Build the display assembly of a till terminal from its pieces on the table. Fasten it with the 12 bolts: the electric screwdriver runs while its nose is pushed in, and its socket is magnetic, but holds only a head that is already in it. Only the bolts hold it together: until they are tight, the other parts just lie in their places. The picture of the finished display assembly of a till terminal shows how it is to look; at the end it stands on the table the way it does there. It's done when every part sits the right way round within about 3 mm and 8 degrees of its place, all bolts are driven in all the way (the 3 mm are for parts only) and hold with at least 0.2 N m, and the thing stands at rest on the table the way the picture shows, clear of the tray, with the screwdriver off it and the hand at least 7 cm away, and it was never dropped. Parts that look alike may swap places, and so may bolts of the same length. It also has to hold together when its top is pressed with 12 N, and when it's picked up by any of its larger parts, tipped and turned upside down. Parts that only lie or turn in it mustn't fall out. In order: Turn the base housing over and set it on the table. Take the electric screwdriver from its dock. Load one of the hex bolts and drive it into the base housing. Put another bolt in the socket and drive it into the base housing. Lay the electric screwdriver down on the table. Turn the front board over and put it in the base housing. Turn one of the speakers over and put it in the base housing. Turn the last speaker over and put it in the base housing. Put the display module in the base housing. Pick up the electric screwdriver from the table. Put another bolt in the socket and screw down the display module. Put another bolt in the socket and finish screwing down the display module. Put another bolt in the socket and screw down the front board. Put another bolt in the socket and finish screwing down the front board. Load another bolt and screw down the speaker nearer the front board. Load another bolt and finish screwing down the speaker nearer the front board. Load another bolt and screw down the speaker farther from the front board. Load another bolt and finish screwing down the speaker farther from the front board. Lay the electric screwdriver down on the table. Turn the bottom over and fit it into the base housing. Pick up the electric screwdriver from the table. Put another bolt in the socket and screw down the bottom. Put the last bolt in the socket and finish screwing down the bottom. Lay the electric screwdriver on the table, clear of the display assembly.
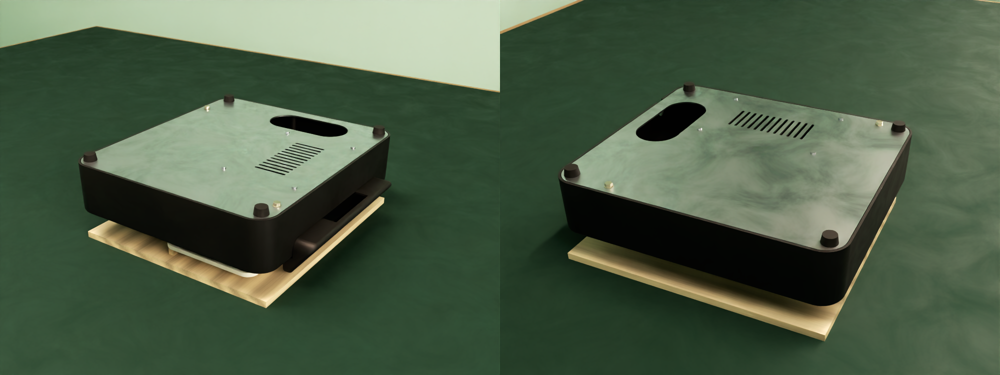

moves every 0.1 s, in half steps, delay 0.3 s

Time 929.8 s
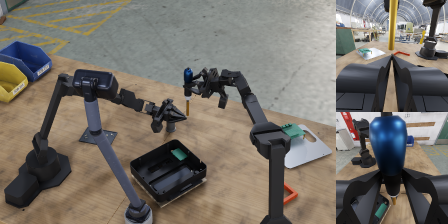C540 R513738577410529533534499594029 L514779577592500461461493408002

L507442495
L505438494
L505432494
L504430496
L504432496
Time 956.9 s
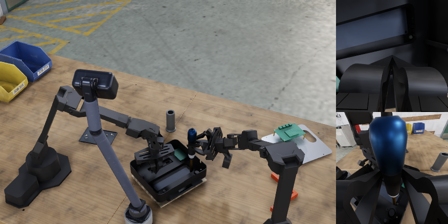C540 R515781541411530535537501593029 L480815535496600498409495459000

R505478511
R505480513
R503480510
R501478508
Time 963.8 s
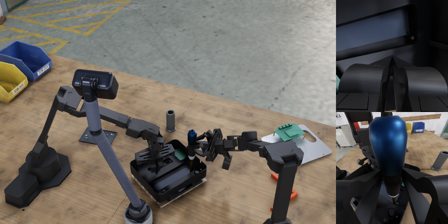C540 R516782542411530535537501593029 L481816535497600498409497459000

hold
R502510502
R502510502
hold
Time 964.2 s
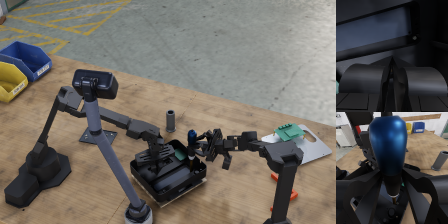C540 R516783542411530535537501593029 L481818535498600498409497459000

hold
hold
hold
hold
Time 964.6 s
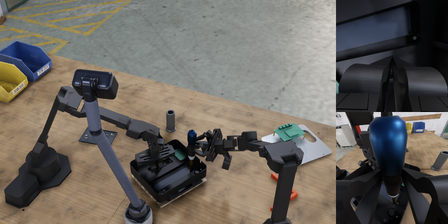C540 R515783542411530535537501593029 L481818535498600498409497459000

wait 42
R502508500
R500494496504500498500
R499476494510502501500 L496508498
R496458496514502503500
R494446499517500506500
R494438503
R496432504
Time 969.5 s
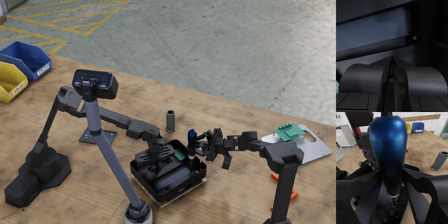C540 R516782541411530536538501593029 L481818535498600498409497459000

R496426502512496505500
R496428500508492505500 L496504498
R498430498504492502500 L502472496498500498500
R500418500 L509434495499500492500
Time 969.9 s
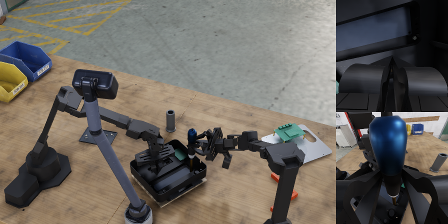C540 R515779541411529536538499593029 L481818535498600498409497459000

R502392500 L509406495
R500372504 L515382495
R498372520 L510374501
R498384542 L501380510499502490514
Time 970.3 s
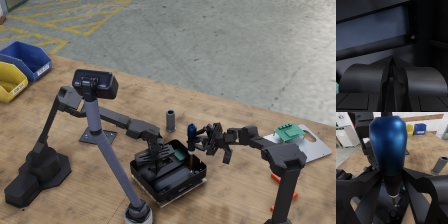C540 R515774541410530532534502594029 L480816535496600498409495459000

R498396558 L480402534499504490509
R497410570 L458428560499506490500
R497424572 L435456586499508492500
R497428570 L422476599501508494500
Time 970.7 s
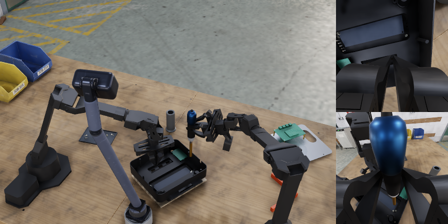C540 R515759544410529532534501594029 L480803536497600497409496460007

R495430564 L415486604501508494500
R498430562 L413492604501508492500
R498434558 L413498606501510492500
R498436556 L413504608501510492500
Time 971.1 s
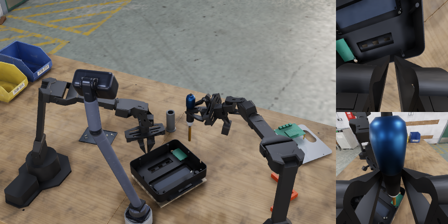C540 R514750555410529533534500594029 L470799549498600497406497465008

R499440552 L415510606501510494500
R497440546 L415516602501508494500
R498442540 L416522598501508494500
R498444538 L416526594503508492500
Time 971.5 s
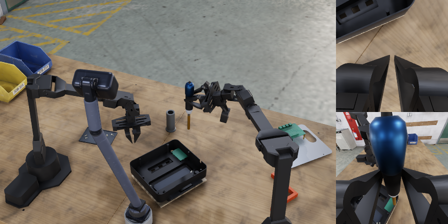C540 R514744565410529533534500594029 L456801566498600497404498472008

R501448534 L418528596503508492500
R501452530 L420530596503508494500
R502462522 L422536595502508496500
R502472516 L425542589500506498500
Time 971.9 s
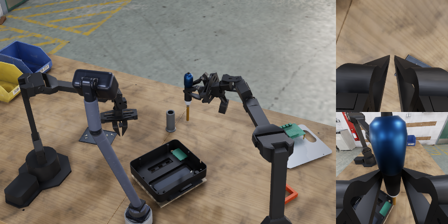C540 R513739572410529532534500594029 L442807582499600497403498478008

R501476508 L436548574500504498500
L452550555500504500500
L472544533
L490538515
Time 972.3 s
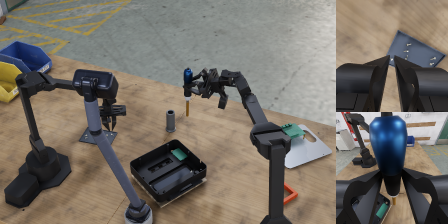C540 R513738576410529532534500594029 L430814597500600497401499483008

L497526506
hold
hold
hold
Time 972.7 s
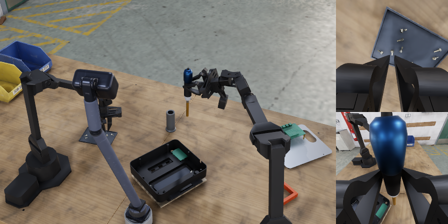C540 R513738576410529532534500594029 L425821603500600497401499484008

hold
hold
hold
hold
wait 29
